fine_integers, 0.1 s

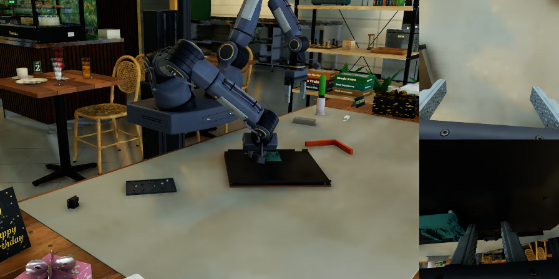R 408 -85 32, -49 52 -70, -73 -69 0, 30. L 301 331 152, 0 0 -100, 1 -100 0, 110. Base. Camera 1259 -1289 546, -63 71 -30, 75 67 1
40800,-8516,3152,-24230,10451,10279,2990,30143,33105,15245,31368,115,-32,11000,0,0,0

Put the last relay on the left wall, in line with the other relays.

40825,-8589,3283,-24224,10463,10271,3689,30156,33100,15246,31339,16,-80,11000,13,-15,-1
